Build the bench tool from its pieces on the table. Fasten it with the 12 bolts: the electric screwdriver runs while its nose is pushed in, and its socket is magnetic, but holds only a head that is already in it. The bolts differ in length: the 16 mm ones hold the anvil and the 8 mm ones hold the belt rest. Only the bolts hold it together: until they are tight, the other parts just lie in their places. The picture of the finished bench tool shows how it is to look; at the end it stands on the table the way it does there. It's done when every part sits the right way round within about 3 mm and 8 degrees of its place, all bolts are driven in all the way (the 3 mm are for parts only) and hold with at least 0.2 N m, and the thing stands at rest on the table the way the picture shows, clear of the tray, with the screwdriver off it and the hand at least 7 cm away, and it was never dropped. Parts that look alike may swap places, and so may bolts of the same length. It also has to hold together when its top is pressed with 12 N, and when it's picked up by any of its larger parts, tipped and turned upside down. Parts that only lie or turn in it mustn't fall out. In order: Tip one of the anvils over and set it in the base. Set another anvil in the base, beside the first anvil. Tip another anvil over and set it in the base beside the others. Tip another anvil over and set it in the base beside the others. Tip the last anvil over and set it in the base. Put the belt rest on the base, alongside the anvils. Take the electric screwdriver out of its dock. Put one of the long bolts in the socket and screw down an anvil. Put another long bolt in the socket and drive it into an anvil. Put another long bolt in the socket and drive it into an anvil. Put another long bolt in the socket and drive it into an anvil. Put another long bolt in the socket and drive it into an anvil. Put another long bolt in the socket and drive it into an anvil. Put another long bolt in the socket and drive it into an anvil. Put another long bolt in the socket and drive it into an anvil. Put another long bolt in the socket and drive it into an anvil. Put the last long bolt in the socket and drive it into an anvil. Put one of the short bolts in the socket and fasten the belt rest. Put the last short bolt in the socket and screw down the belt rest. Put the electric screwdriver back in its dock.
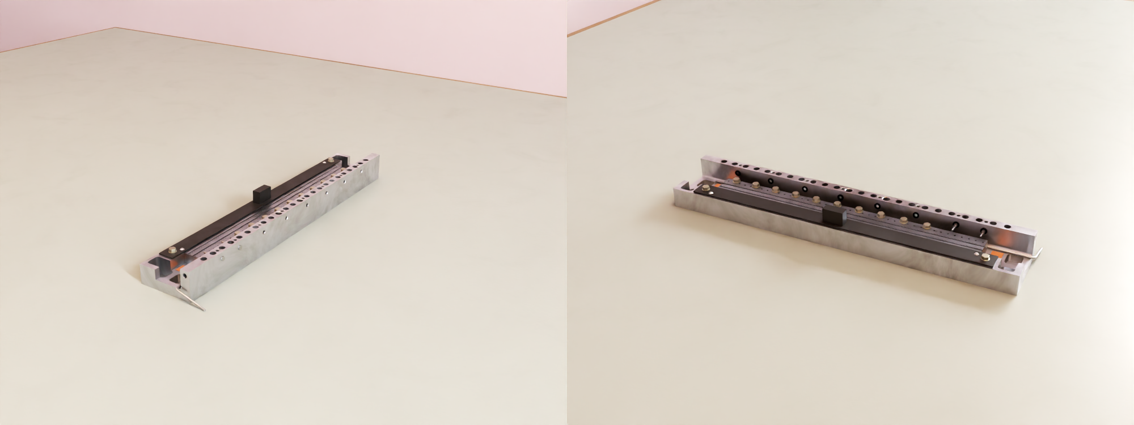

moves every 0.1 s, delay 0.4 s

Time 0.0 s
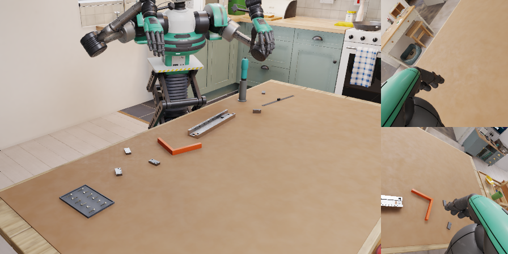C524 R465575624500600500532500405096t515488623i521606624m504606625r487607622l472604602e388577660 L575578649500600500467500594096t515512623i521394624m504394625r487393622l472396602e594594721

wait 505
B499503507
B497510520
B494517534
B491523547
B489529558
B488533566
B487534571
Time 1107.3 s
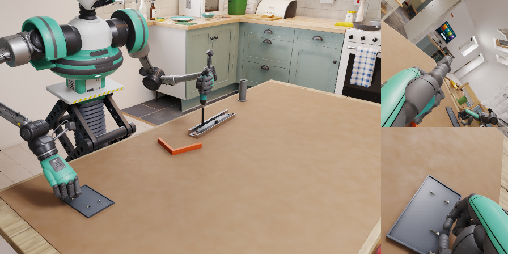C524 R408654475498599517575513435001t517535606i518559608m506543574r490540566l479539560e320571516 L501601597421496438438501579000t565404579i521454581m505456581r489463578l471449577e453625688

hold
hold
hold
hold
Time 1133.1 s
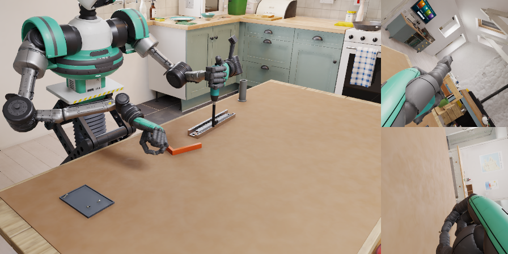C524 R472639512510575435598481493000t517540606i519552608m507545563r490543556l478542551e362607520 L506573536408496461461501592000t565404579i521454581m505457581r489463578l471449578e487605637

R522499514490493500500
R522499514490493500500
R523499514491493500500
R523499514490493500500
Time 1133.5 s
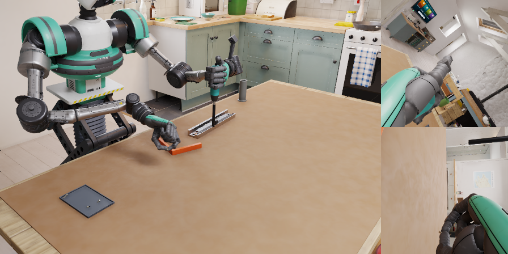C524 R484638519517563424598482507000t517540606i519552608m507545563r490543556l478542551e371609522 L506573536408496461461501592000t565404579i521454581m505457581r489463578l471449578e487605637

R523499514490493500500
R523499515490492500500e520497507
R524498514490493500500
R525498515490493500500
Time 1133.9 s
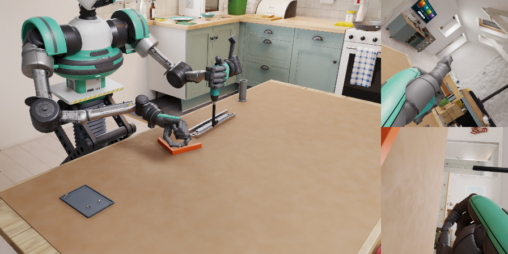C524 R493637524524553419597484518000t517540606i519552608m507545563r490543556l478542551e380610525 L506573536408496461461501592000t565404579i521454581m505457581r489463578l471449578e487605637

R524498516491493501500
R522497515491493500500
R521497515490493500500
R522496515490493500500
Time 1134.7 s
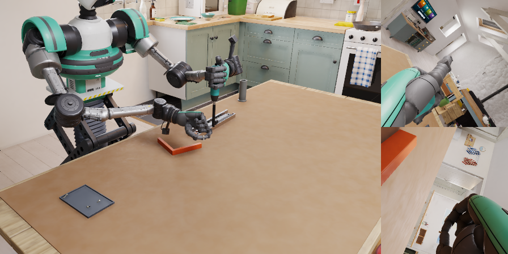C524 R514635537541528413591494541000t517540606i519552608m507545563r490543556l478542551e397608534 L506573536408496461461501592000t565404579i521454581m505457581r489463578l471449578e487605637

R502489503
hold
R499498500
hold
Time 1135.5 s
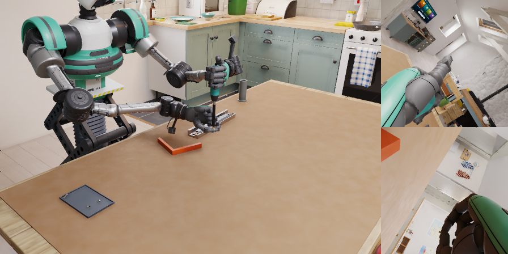C524 R521630541547519414588500548000t517540606i519552608m507545563r490543556l478542551e402604535 L506573536408496461461501592000t565404579i521454581m505457581r489463578l471449578e487605637

hold
hold
hold
hold
hold
hold
Ri504484486
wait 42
R499499500500498500500t502515492 L499499501500502499500
R498499500500496500500 L499499502500505499500
R498499499500496500500 L499498503500509499500
R498499499500496500500 L499498504500512499500
R498500499500497500500 L499499504500511500500
L498500503500509499500
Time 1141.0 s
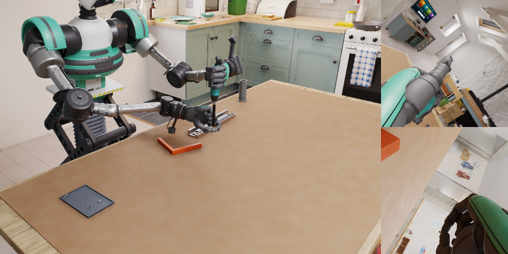C524 R521630541549519415587500550000t517540606i519552608m507545563r490543556l478542551e401604534 L506573537407496463463501593000t565404579i521454581m505457581r489463578l471449578e488604636

L498499502500506499500
hold
Ri504483486
hold
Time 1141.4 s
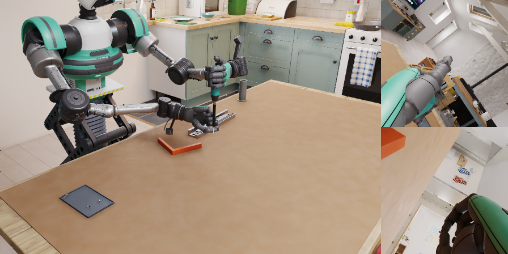C524 R521631540553519417584500554000t517540606i519552608m507545563r490543556l478542551e399604532 L506574539403495477477501597000t565404579i521454581m505457581r489463578l471449578e490598631

hold
hold
hold
hold
hold
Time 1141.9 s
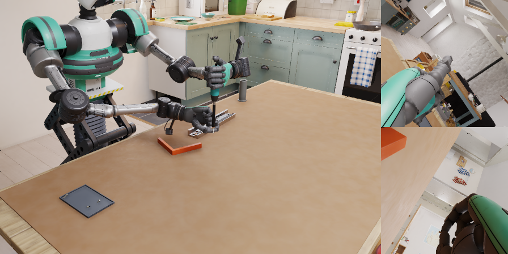C524 R521630541553519417584500554000t517540607i519552608m507545563r490543556l478542551e399604532 L505573539402496481481502598000t565404579i521454581m505457581r489463578l471449578e490597630

hold
hold
hold
hold
hold
hold
hold
hold
hold
hold
hold
hold
hold
Ri504483485
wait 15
Rt502514492
hold
hold
hold
hold
hold
hold
hold
hold
hold
hold
R499499500
R499497499
R499496498
R499496498
R499496499
R499496499
R499496499
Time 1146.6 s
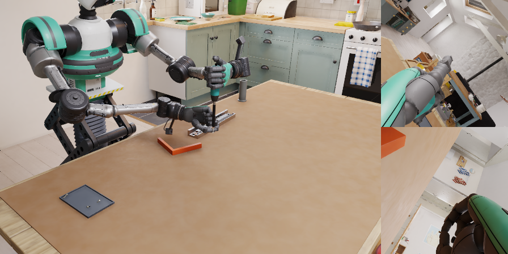C524 R521629540553519417584500554000t517540607i519552608m507545563r490543556l478542551e399604532 L505573539402496481481502598000t565404579i521454581m505457581r489463578l471449578e490597630

R500498500
R501499501
R501499503
R500499503
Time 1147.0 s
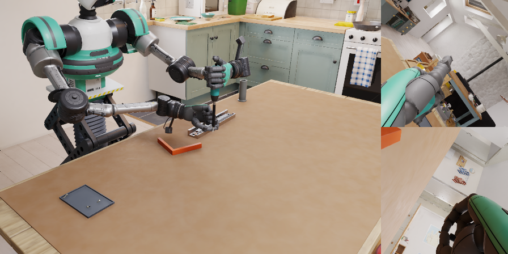C524 R520628540553519417584500554000t518540607i519552608m507545563r490543556l478542551e399603531 L505573539402496481481502598000t565404579i521454581m505457581r489463578l471449578e490597630

R498499502
R497499500
R498500498
R500500498
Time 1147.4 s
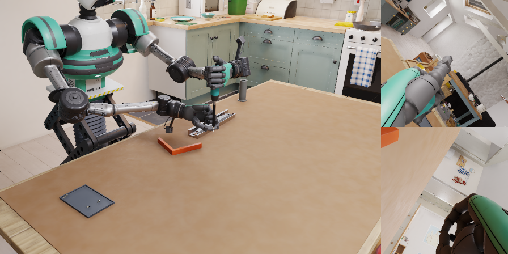C524 R521628540553519417584500554000t518540607i519552608m507545563r490543556l478542551e399603532 L505573539402496481481502598000t565404579i521454581m505457581r489463578l471449578e490597630

R500499499
R500497501
R500497501
Li500500497
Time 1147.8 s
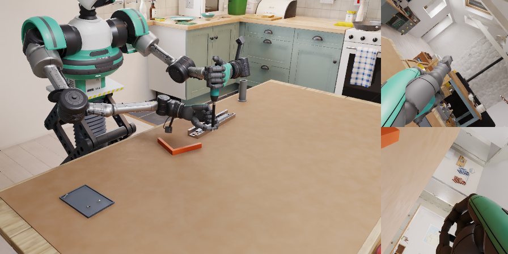C524 R520628540553519417584500554000t518540607i519552608m507545563r490543556l478542551e399603531 L505573539402495481481502598000t565404579i521455581m505457581r489463578l471449578e490597630

hold
hold
hold
hold
hold
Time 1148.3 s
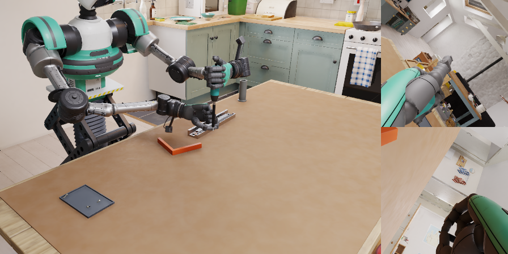C524 R521628540553519417584500554000t518540607i519552608m507545563r490543556l478542551e399603531 L505573539402496481481502598000t565404579i521455581m505457581r489463578l471449578e490597630

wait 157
Ri504483484
hold
hold
hold
hold
hold
hold
hold
hold
hold
hold
hold
hold
hold
hold
hold
hold
hold
hold
hold
hold
hold
hold
hold
hold
hold
hold
hold
hold
R500500500t501512494i503485487
Rt500505498i501493495
Rt500499500i500501500
hold
Rt500498500i500502500
Rt500497500i500503500
Rt500495500i499506500m500500501r500499501l500500501
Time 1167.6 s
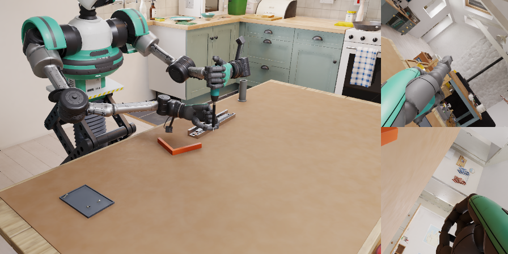C524 R521628540553519417584500554000t517540607i519552608m507545563r490543556l478542551e399603531 L505573539402496481481502598000t565404579i521455581m505457581r489463577l471449578e490597630

Rt500497500m500499505r500498503l500499504
Rt500499500m500498507r500497504l500499503
Rm500499507r500499506l501498505
Rm500500506l500500503
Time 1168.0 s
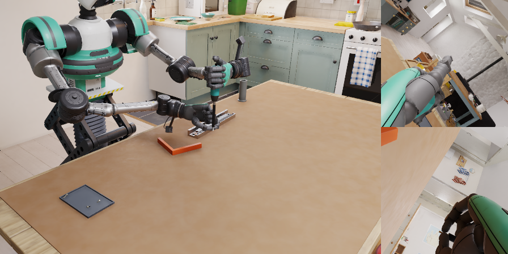C524 R521628540553519417584500554000t518536607i519557608m507545564r490542557l478542552e399603531 L505573539402496481481502598000t565404579i521455581m505457581r489463577l471449578e490597630

Rm500501503r500500502l500500503
Rm500500502r500500502l500500502
R498499503r500500502
R495500507r500500502
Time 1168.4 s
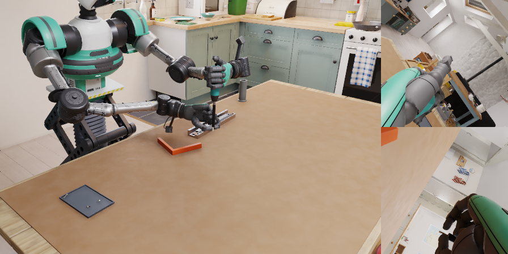C524 R521628540553519417584500554001t518535607i518559608m507543572r490541563l478540557e399603531 L505573539402496481481502598000t565404579i521455581m505457581r489463577l471449578e490597630

R493501511r500500502l501499501
R491501512
R487501506502502499500
R484502496506505497500m500501501 L499499501
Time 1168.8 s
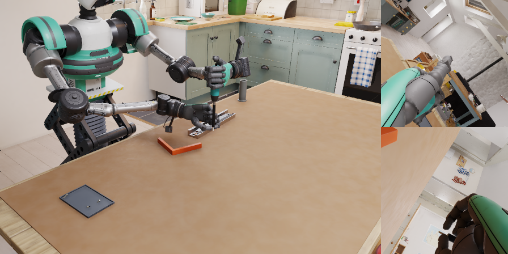C524 R520628541553519417584500554001t518535607i518559608m507543574r490540565l478540559e399604531 L505573539402496481481502598000t565404579i521455581m505457581r489463577l471449578e490597630

R479502490509508496500 L498502508500499499500
R473502487511511495500 L496505519500497499500
R470503485512512494500 L495509533500496500500
R469504483512512494500e477509495 L494512544500495500500
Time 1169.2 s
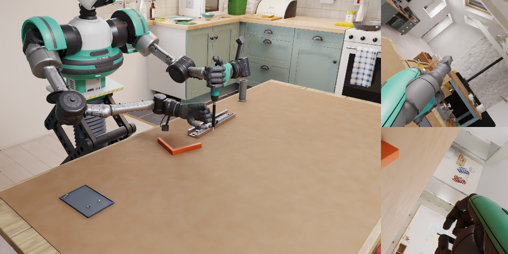C524 R513629543550523416587495550001t518535607i518559608m507543574r490540566l479539560e395606531 L505573540402496481481502598000t565404579i521455581m505457581r489463577l471449578e490597630

R468505482512513494500 L493514549500494499500
R468505482513513494500 L492514550501494499500
R468504482513513494500 L493514549501494500500
R467502483512513494500e477505497 L493514548500495500500
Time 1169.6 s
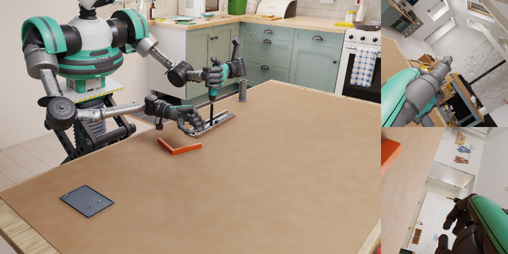C524 R502631536539533414592481535001t518535607i518559608m507544574r490540566l479539560e386611529 L503577552403496475475502597000t565404579i521455581m505457581r489463577l471449578e487608644

R467503484512513494500 L493514548500495499500
R468504482513513495500 L493515548500495499500
R469503481513513495500 L494515547500495499500
R469501481512513494500 L494516543500495500500
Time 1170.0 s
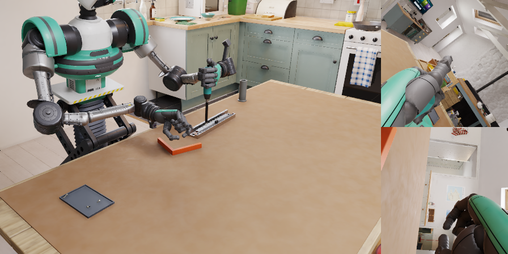C524 R485633528525549416594467509001t518535607i518559608m507544574r490540566l479539560e375614528 L500585575407496464464501593000t565404579i521455581m505457581r489463577l471449577e479618665

R469501481512513494500e477498497 L496517530500497500500
R469502482513512495500 L499518514
R469502482513512495500 L500512504500501499500
R468503482513513494500 L500505500
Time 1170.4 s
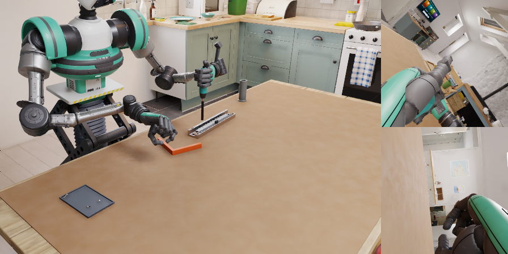C524 R473635521516561423591460487001t518535607i518559608m507544574r490540566l479539560e364615527 L498591592410496457457500590000t565404579i521455581m505457581r489463577l471449577e467622683

R467503482513513494500
R467504481512513495500e475491496
R468504480512513495500
R468504480513512495500
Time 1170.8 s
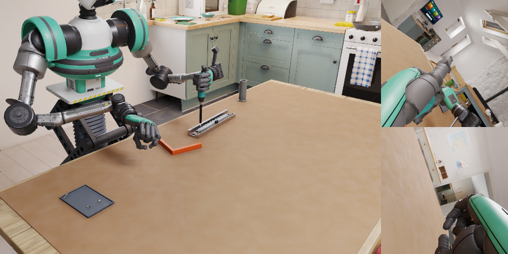C524 R457637512508576436581457460001t518535607i518559608m507544574r490540566l479539560e353614526 L497596595410496456456500590000t565404579i521455581m505457581r489463577l471449577e463622685

R467504481513512494500 L500500500
R467505481513513494500
R467505480513513495500
R467504479513512495500e474476494
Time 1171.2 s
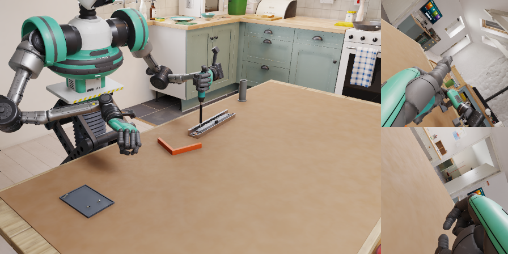C524 R445639505505586449570460441001t518535607i518559608m507544574r490540566l479539560e341609525 L497596596410496456456500590000t565404579i521455581m505457581r489463577l471449577e463622685

R466503479512512495500
R465502480512512495500
R465502482513513494500
R465504483513513494500
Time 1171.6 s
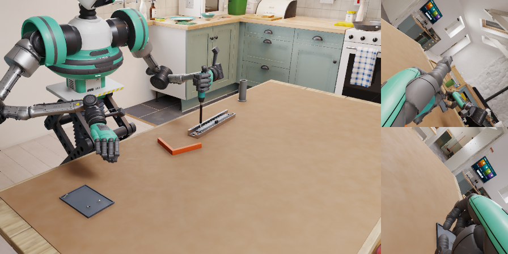C524 R431642497505594466554469422001t518535607i518559608m507544574r490540566l479539560e329601523 L497596596410496456456500590000t565404579i521455581m505457581r489463577l471449577e463622685

R465506483513512495500
R465507483513512495500
R467508482512512495500e501428489
R468509481512511495500e507438493
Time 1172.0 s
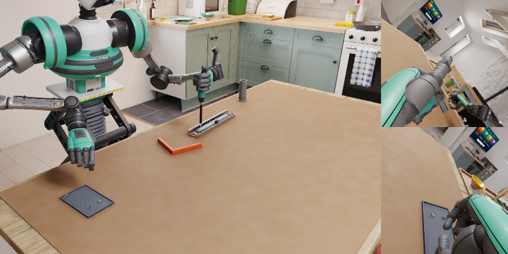C524 R416643490509598483536481409001t518535607i518559608m507544574r490540566l479539560e318584521 L497596596410496456456501590000t565404579i521455581m505457581r489463577l471449577e463623685

R476512486508508497500 Le500499502
R486516493503503499500e499500501
R494516499
R498504499500500500500
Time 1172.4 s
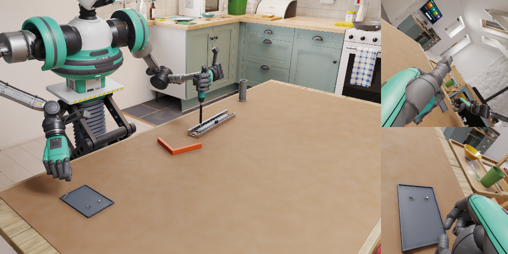C524 R400648482516599501517498402001t518535607i518559608m507544574r490540566l479539560e317556517 L497596595410496456456501590000t565404579i521455581m505457581r489463577l471449577e463622685

hold
hold
hold
hold
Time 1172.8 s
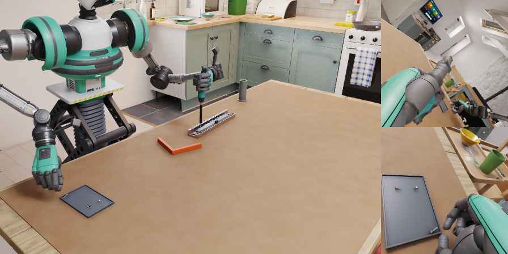C524 R398653481516599502516500401001t518535607i518559608m507544574r490540566l479539560e317557517 L497596595410497456456500590000t565404579i521455581m505457581r489463577l471449577e463622685

hold
hold
hold
hold
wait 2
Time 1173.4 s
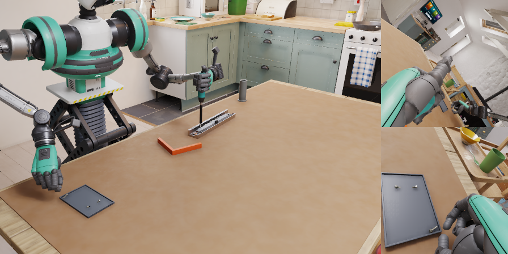C524 R398652481516599502516500401001t518535607i518559608m507544574r490540566l479539560e317557517 L497596596410496456456500590000t565404579i521455581m505457581r489463577l471449577e463622685

hold
hold
hold
hold
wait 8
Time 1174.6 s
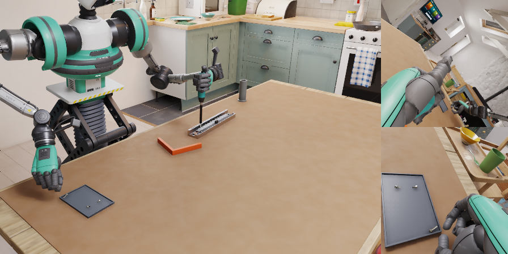C524 R398652481516599502516500401001t518535607i518559608m507544574r490540566l479539560e317557517 L497596596410496456456500590000t565404579i521455581m505457581r489463577l471449577e463622685

hold
hold
hold
hold
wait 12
